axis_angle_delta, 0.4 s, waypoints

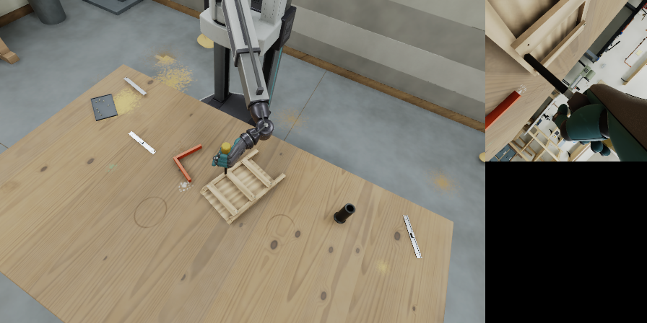R 695 308 135, 45 -88 -11, 87 47 -17, 0, tips 36 65 102, 19 31 73, 5 29 74, -8 26 68, -20 27 67. Base. Camera 1124 621 943, -50 -21 -84, -49 87 7

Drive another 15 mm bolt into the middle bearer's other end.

position: 0.0 0.0 -0.4; rotation: -0.92 -0.39 -0.02 0.8; thumb: -0.2 0.3 -0.2; index: 0.1 -0.1 -0.6; middle: 0.0 0.0 0.0; ring: 0.0 0.1 -0.9; little: 0.3 0.1 -1.5
